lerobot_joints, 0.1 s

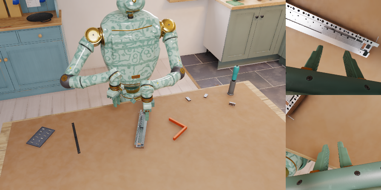R joints 46 43 -62 130 103 -130 81, 332 -170 120, 0 0 -100, 64 -77 0, 21. L joints 52 5 -63 84 86 -124 5, 444 -9 77, 2 -2 -100, -98 20 -2, 48. Torso joints 341. Base. Camera 1578 -330 1108, -78 21 -60, 27 96 -1
{"right_j1.pos": 45.6, "right_j2.pos": 42.8, "right_j3.pos": -62.0, "right_j4.pos": 129.7, "right_j5.pos": 102.5, "right_j6.pos": -130.2, "right_j7.pos": 80.6, "right_grip.pos": 19, "left_j1.pos": 52.1, "left_j2.pos": 5.0, "left_j3.pos": -63.0, "left_j4.pos": 84.1, "left_j5.pos": 86.0, "left_j6.pos": -124.2, "left_j7.pos": 4.9, "left_grip.pos": 43, "t1.pos": 341.0, "forward.pos": 0.0, "left.pos": 0.0, "turn_left.pos": 0.0}

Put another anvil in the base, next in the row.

{"right_j1.pos": 45.6, "right_j2.pos": 42.8, "right_j3.pos": -62.0, "right_j4.pos": 129.8, "right_j5.pos": 102.5, "right_j6.pos": -130.2, "right_j7.pos": 80.6, "right_grip.pos": 19, "left_j1.pos": 49.6, "left_j2.pos": 14.2, "left_j3.pos": -62.7, "left_j4.pos": 95.2, "left_j5.pos": 90.1, "left_j6.pos": -127.4, "left_j7.pos": 23.6, "left_grip.pos": 43, "t1.pos": 340.9, "forward.pos": 0.0, "left.pos": 0.0, "turn_left.pos": 0.0}
